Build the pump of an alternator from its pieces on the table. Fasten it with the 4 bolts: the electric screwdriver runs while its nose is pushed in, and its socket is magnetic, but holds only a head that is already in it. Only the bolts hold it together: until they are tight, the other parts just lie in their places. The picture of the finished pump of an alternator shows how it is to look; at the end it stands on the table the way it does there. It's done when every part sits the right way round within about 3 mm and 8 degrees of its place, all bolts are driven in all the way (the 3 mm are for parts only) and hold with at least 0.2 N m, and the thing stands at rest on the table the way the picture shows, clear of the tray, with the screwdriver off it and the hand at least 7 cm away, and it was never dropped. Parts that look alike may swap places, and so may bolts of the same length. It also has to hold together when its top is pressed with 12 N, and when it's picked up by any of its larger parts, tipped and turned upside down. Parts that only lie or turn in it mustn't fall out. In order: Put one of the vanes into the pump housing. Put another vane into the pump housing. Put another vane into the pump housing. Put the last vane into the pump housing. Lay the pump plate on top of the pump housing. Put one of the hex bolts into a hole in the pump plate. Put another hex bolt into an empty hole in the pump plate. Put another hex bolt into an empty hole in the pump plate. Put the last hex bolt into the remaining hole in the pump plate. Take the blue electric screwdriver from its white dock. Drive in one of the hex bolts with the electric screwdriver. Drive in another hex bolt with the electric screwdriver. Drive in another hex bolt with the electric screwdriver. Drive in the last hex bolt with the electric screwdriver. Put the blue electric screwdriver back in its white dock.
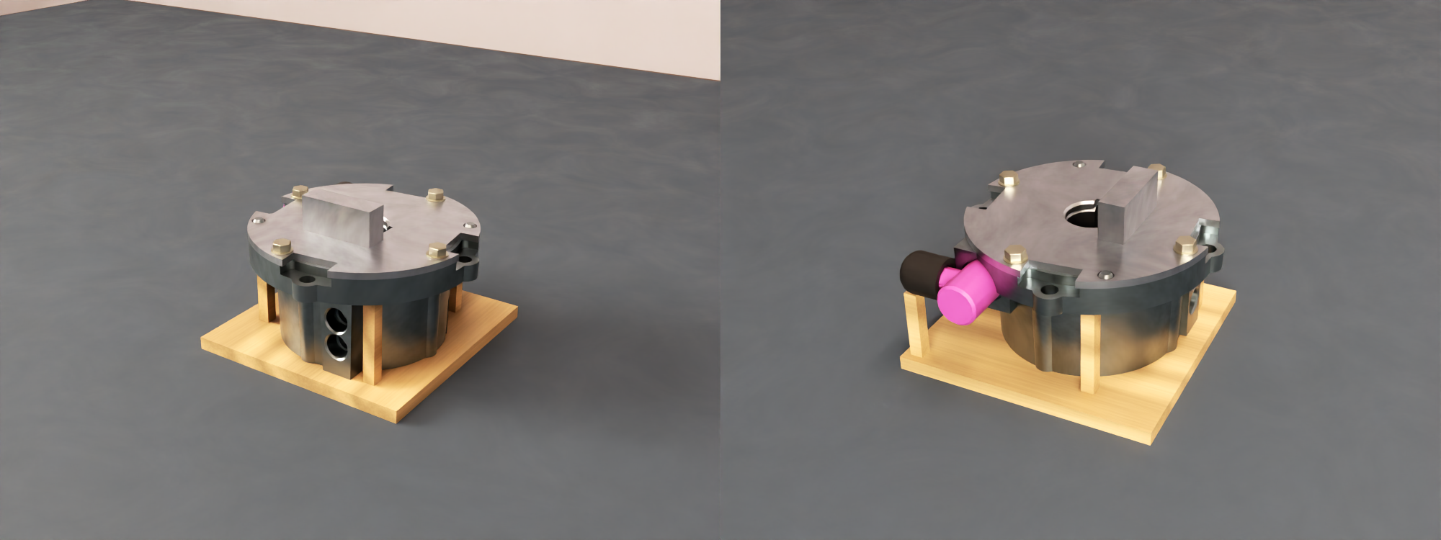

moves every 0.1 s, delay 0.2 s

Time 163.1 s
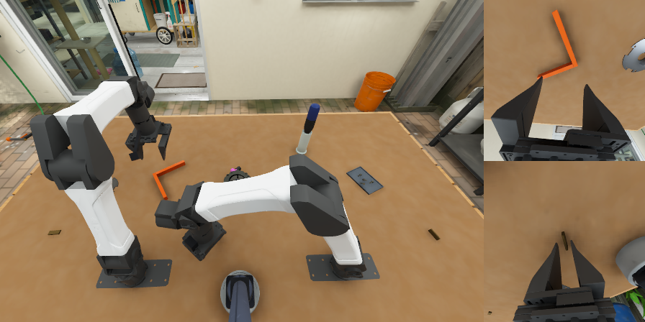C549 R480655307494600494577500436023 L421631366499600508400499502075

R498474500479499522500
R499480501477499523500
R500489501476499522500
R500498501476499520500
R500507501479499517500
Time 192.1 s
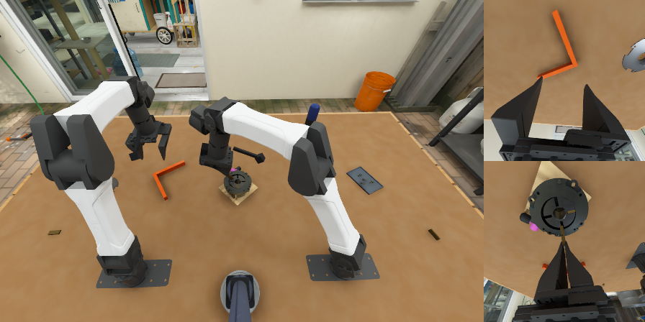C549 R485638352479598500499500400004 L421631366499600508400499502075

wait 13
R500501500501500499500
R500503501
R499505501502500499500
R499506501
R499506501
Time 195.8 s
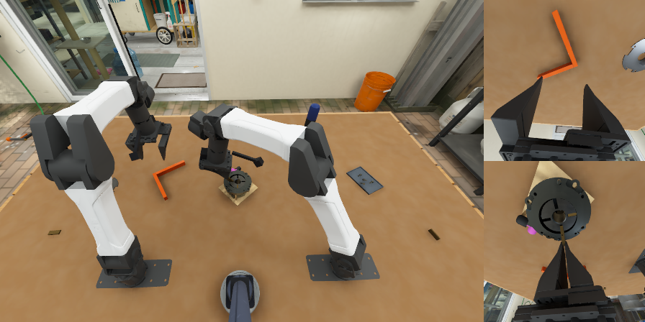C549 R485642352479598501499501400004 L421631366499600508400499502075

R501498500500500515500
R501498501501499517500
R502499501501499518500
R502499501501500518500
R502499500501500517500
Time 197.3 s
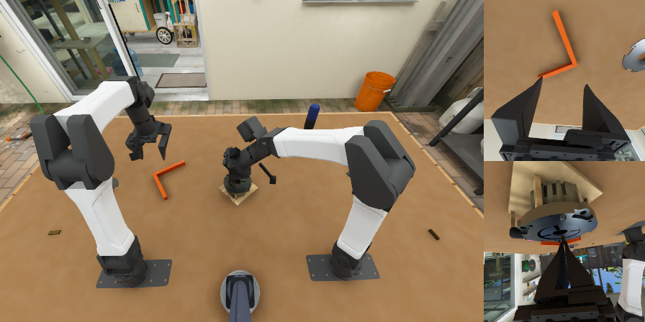C549 R488645352427568502498501400004 L421631366499600508400499502075

hold
hold
hold
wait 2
R498500501500500501515
R498500501500500501504
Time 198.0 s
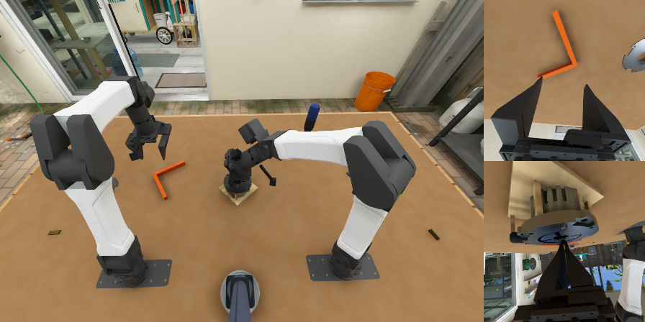C549 R488646352426567502498501400004 L421631366499600508400499502075

R498500501500500501504
R499499500
R500497499500500501505
R499493497
R499490496500499500504
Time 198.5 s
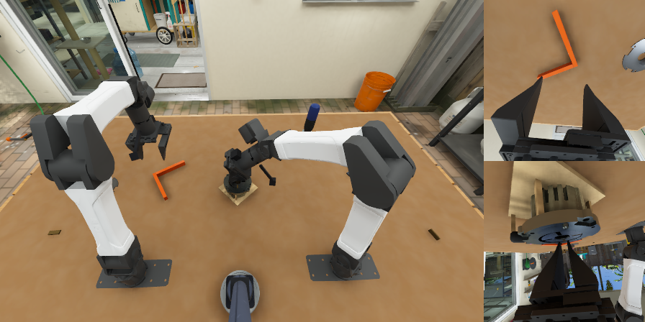C549 R488646353425567503498501400017 L421631366499600508400499502075

R499487495
R500486493
R500487493
R500490494
R500494497500501499500
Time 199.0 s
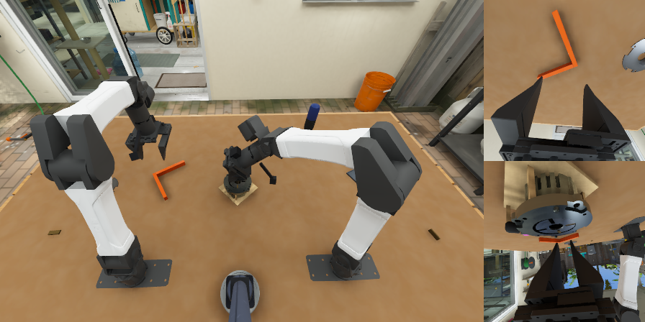C549 R488641350425566502499501400021 L421631366499600508400499502075

hold
hold
hold
hold
hold
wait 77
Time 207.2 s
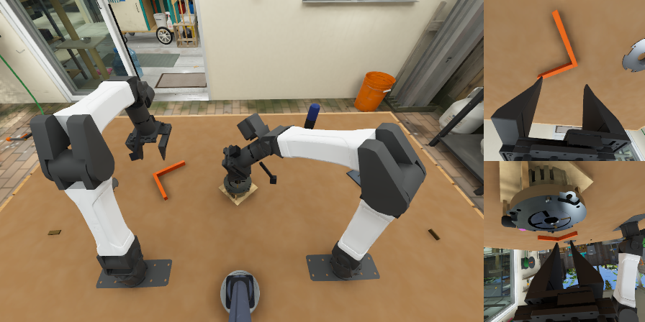C549 R488639350425567502498502400021 L421631366499600508400499502075

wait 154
R501499499 L500499500
R502496500 L498496499500499501500
R503493501500501500500 L495493497501497501496
R508488503501501499500 L490493494502494502500
R515484505501502498500 L482495489504491504491
R526482506501504497500 L470500482506486506500
R536484506501506496500 L459505477509480508491
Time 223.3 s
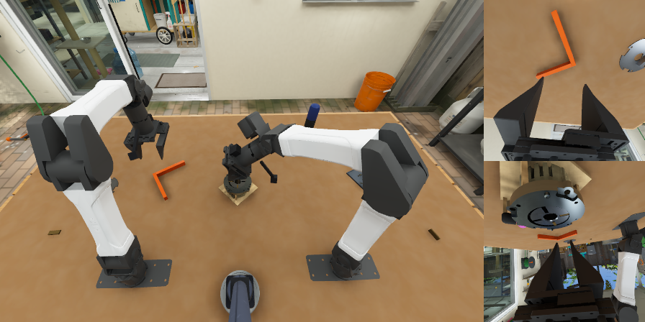C549 R489636350426567503498502400021 L418630365497600509400498498063

R547485507501508495500 L450510473512475510500
R554488508501509494500 L445512473514472511491
R558491509500510493500 L443512472514471512500
R559492509499511493500 L443511471514470512492
R559492508499512493500 L444511469514469513500
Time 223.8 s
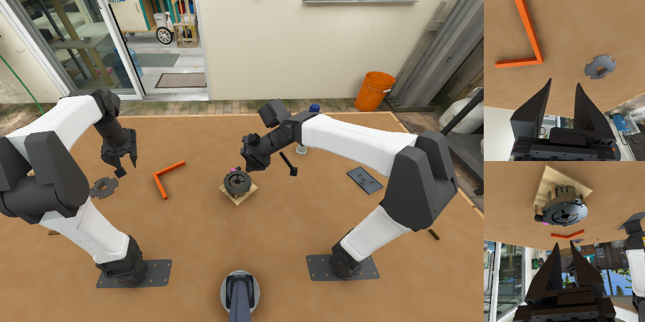C549 R509629354431572512486504401021 L396632353478595522409489460045

R558491508499513494503 L446511468513469513494
R557490508499513494500 L449510464513469513500
R557490509498513494496 L451510460512469513500
R558491509497513494500 L454510456512469513500
R559492510496513494500 L456511454511469514500
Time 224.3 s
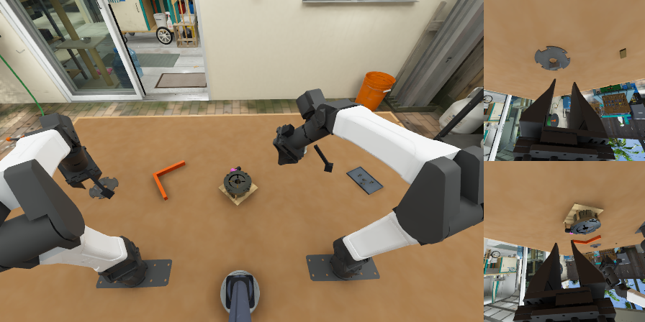C549 R536624358443578524467504406023 L370636337449582524443488419031

R559492509495513495500 L459511453510469514500
R557492508495513495500 L461513455509470513503
R551492506495512496500 L467514462507475511500
R544493504495510497500 L475514470505480509495
R534495503496507498500 L483511480504487506500
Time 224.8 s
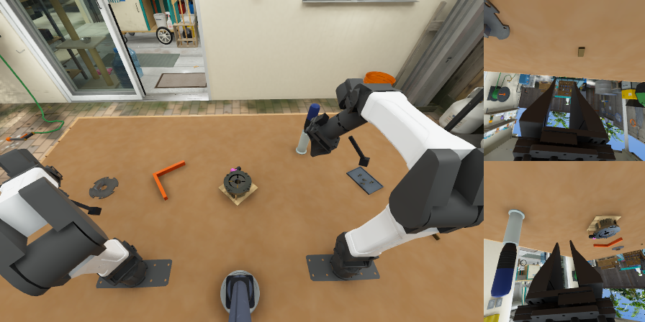C549 R563620363455584530447502415020 L350641315426567505491497400034

R522497501498504499500 L490508489502493503500
R512498501499502499500
R505499500
L499500500501499501500
hold
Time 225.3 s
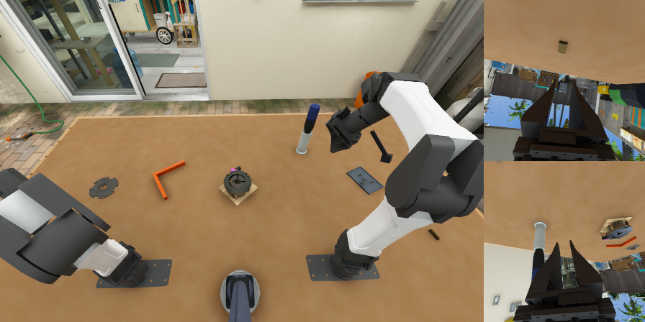C549 R575618364459586530440500420020 L345645308422563496506501400029

hold
hold
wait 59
L500501501500499500503
L501504504
L502508505500500500497
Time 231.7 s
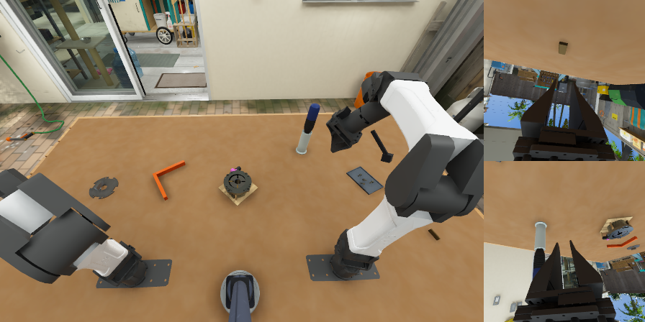C549 R575618364459586530440500420020 L345646308422563496507501400031

L503514506501499499500
L504519505501498498497
L504523504500498498500
L504522503500498499500
L503519503500498499500
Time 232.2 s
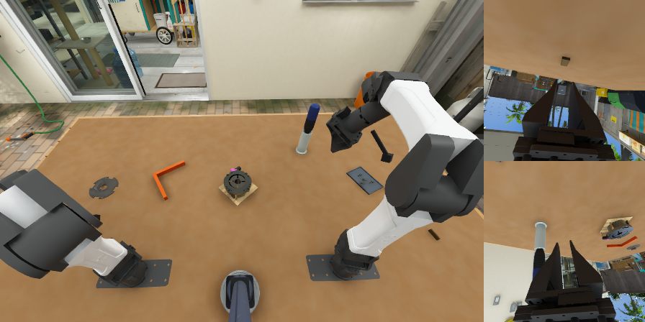C549 R575618364459586530440500420020 L346653310424565495508502400026

L502514502500499500497
L500510501500499500500
L499505501500499500497
hold
hold
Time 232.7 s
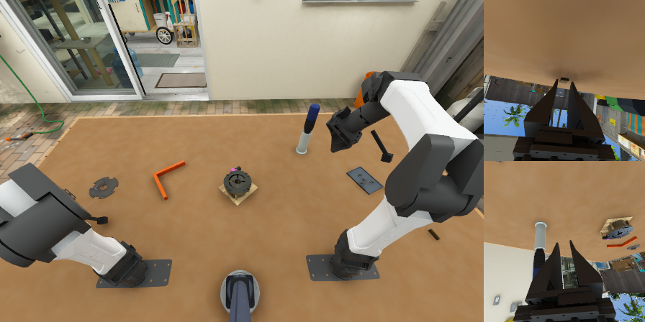C549 R575618364459586530440500420020 L348659311426566494509501400020

hold
L498500501501500501497
hold
L499501501501500501497
L500501501
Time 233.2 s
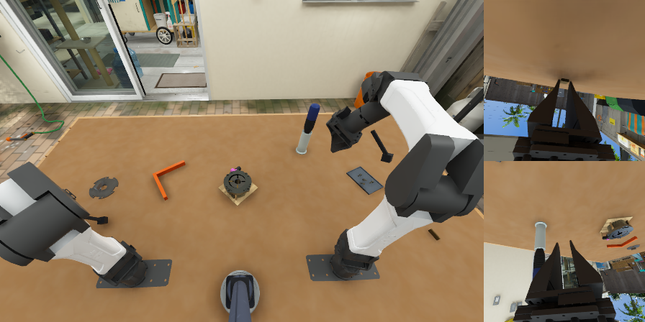C549 R575618364459586530440500420020 L347659311425566494509501400017

L500501501500500500497
hold
hold
hold
hold
hold
L500501500500500500497
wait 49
L501499501
L502496502501501499500
L504491505502502499500
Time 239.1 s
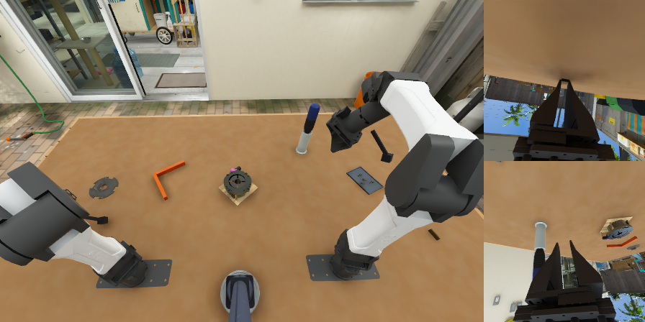C549 R575618364459586530440500420020 L347659311425566494509501400013

L509487512504505498500
L516484520505508497500
L524482530507512495500
L531481537508515493500
L537483542509517490500
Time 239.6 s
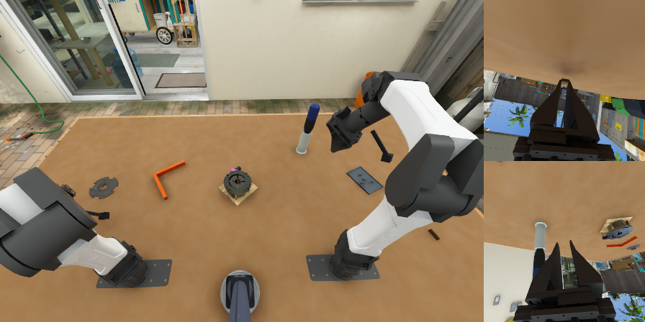C549 R575618364459586530440500420020 L352653319427568506498507400013

L542485544508519488500
L547487543506519486500
L551489541504518484500
L553490537502517483500
L554492534500517482500
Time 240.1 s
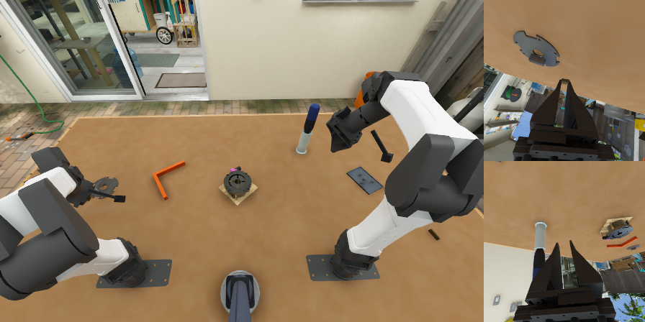C549 R575618364459586530440500420020 L372646340447577535470521407013

L555495529498517481500
L558496526496517480500
L559497521494516480500
L561496515493515481500
L564495509491514481500
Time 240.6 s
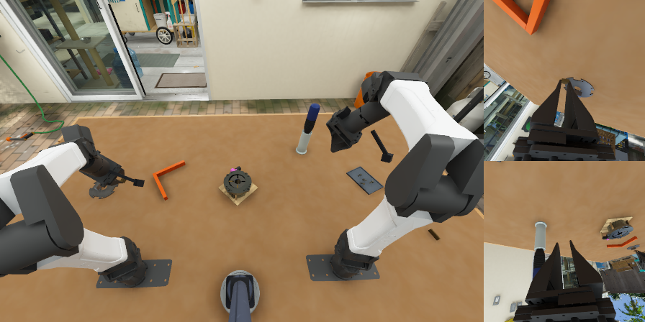C549 R575618364459586530440500420020 L398644354484589542451530418013

L565495504489513481500
L564495500487512481500
L563496496485512481500
L563497492483512482500
L563499488480511482500
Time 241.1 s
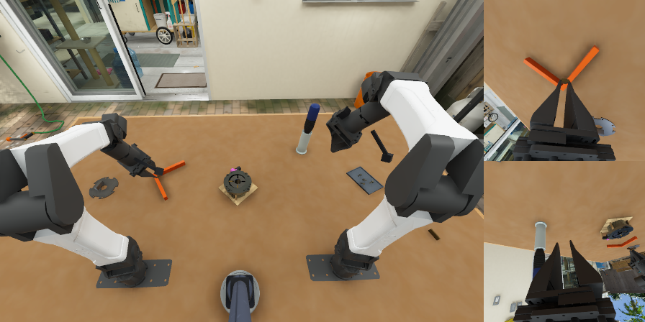C549 R575618364459586530440500420020 L428643356520595525442532425013

L561500483478510484500
L560501479475509485500
L557502475473508488500
L553504475473507490500
L545507476475506493500
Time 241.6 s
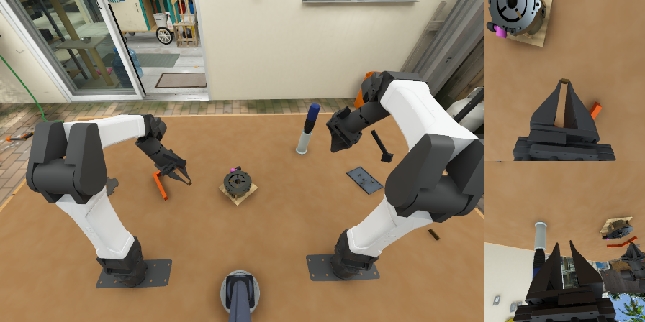C549 R575618364459586530440500420020 L457645348544588485435521427013

L535508480480504495500
L523506486486502497500
L514504492492501498500
L507502496
hold
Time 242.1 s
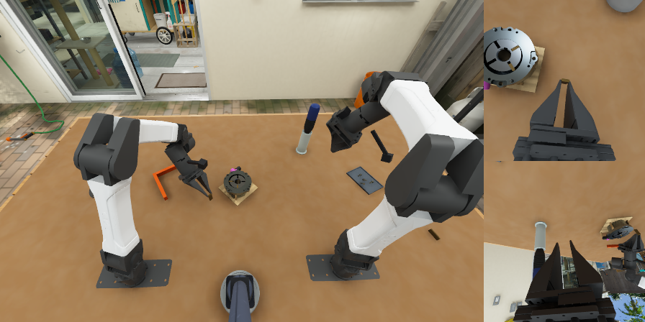C549 R575618364459586530440500420020 L472649338549577458430506429013

hold
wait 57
L501502501499499500500
L500505501498498501500
L500508501498498502500
L499511501498498502500
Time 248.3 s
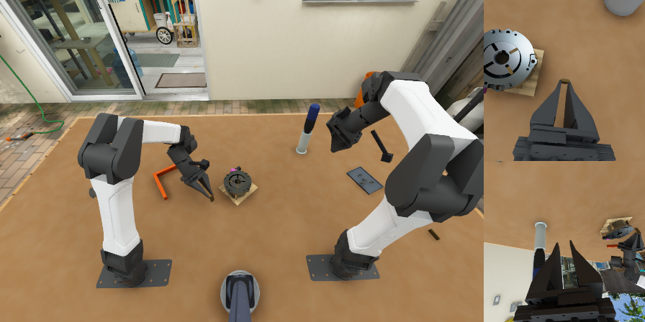C549 R575618364459586530440500420020 L472650338549576457430504429013

L499513501498498502500
L499512501498498502500
L499509501
L500506501499500501505
hold
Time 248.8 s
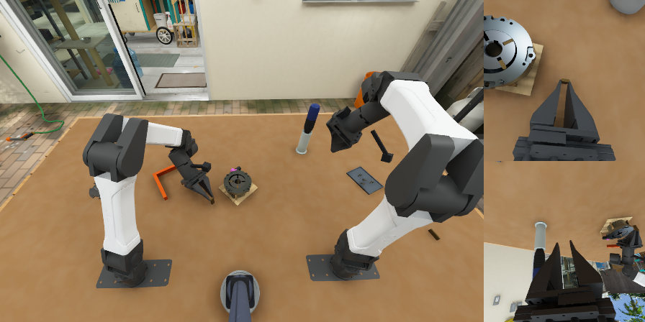C549 R575618364459586530440500420020 L472654338548576456432500427013

L500502501500500501512
hold
L499499500500499500503
L500496500500500500500
L501492500501501500500
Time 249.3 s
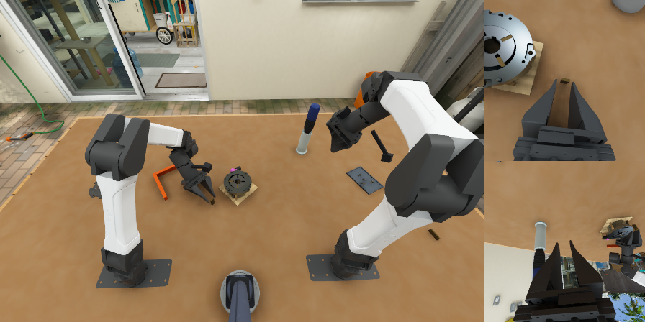C549 R575618364459586530440500420020 L472655338548576455432499426030

L501488500503502499500
L500485498507505498500
L500487498513509498500
L500490498520513497503
L499495498525516496500
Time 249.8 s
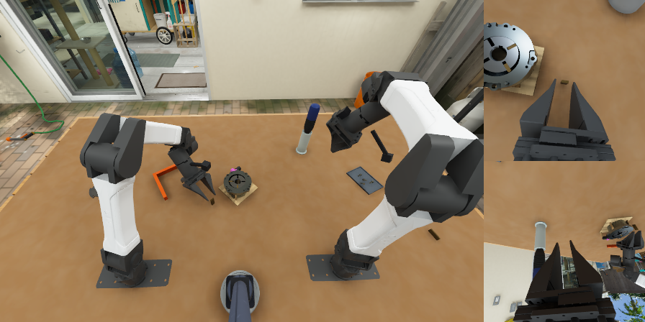C549 R575618364459586530440500420020 L472650338547579459428507430030

L499498498527519496497
L499501498529520497497
L499502498530521498500
L499502498530521498497
L498502499529521499500
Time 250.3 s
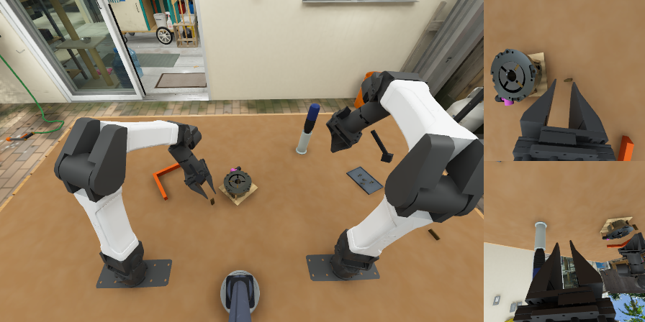C549 R575618364459586530440500420020 L473648338542589484413534463030

L498502499529521500497
L499502500529521500500
L499502500529521501500
L499502500530521501500
L499502501529521502500
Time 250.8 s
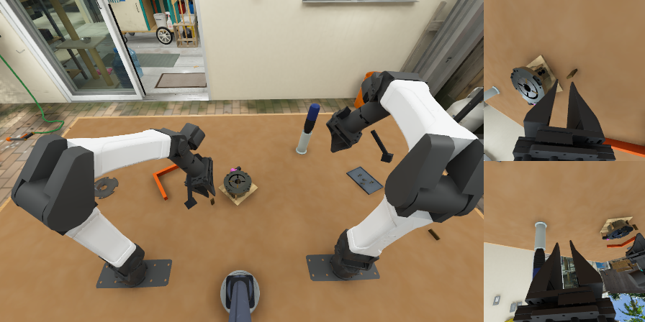C549 R575618364459586530440500420020 L473647338541590513409540512023

L500502501529520502500
L500502501530520503503
L500502501530519504500
L500502502528517504497
L500502501523514504500
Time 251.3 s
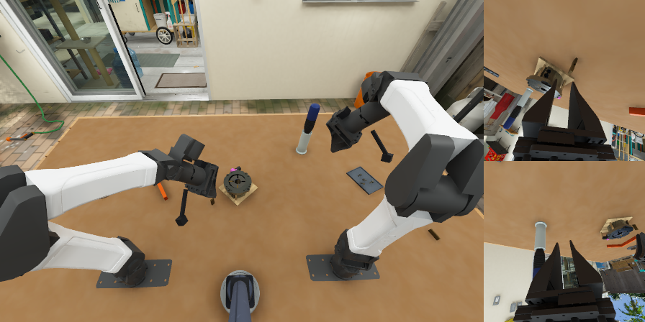C549 R575618364459586530440500420020 L474647338546579540419520555026

L499503501517511503500
L499503501511507502500
L499503501507504501500
hold
L500500501502500501503
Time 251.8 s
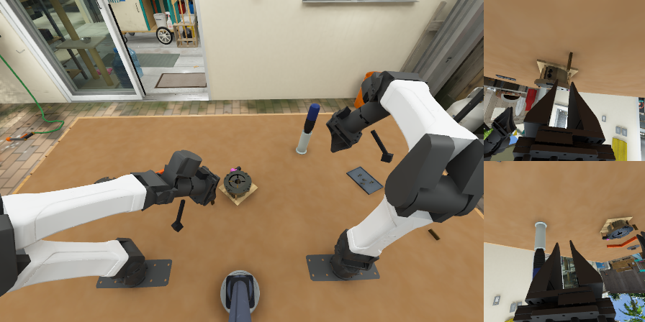C549 R575618364459586530440500420020 L474647338550570552427501569023

hold
L500499501500500500497
hold
hold
hold
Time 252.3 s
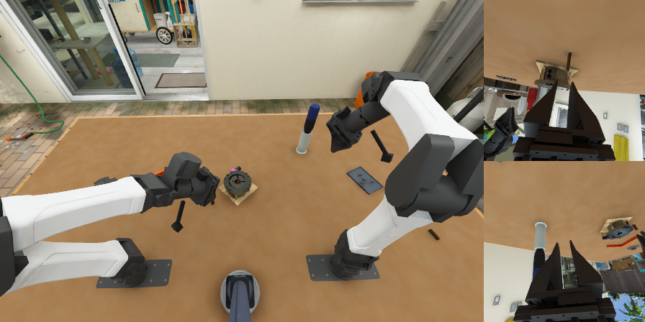C549 R575618364459586530440500420020 L474647338550569552428500569023

hold
hold
L500500500500500500503
hold
L500500500500500500497
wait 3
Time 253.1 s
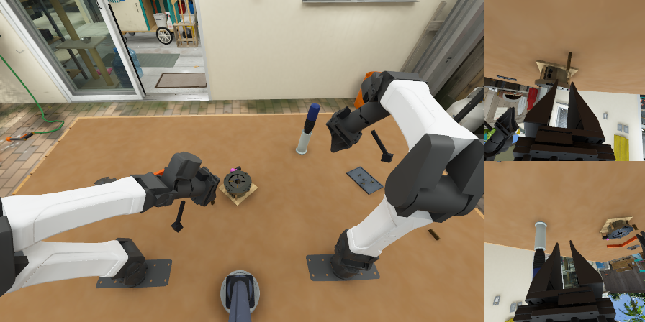C549 R575618364459586530440500420020 L474647338550569552428500569023

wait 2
L500500500500500500503
L500501500
L499504500499500500496
L498507500
L499510500
L499510500500500499494
L500510500
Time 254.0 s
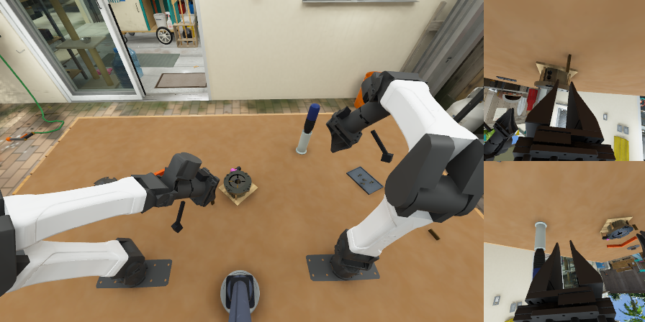C549 R575618364459586530440500420020 L474649337549570552427500569021

L500509500500501500495
L501507500
L501504500
L501502501
hold
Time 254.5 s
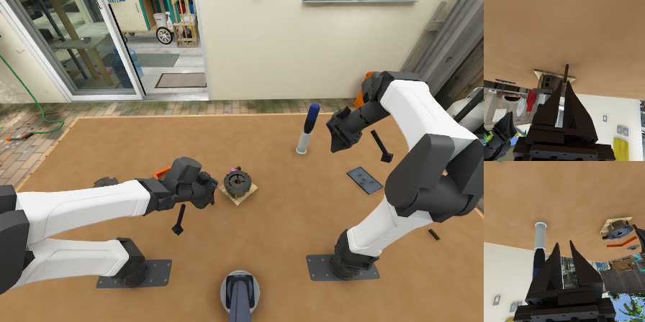C549 R575618364459586530440500420020 L473653337549570551427500569009

hold
L501500500501500499497
hold
L501499501500500499497
hold
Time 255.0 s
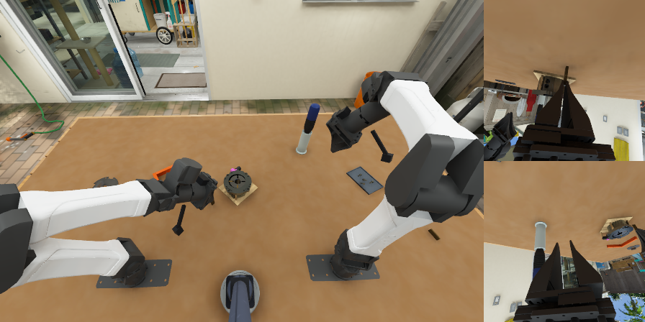C549 R575618364459586530440500420020 L473654337550570552427500569004

hold
L500500500500500500504
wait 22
L501498500
L501494499500501500500
L503487500501502500500
L506477502502504501500
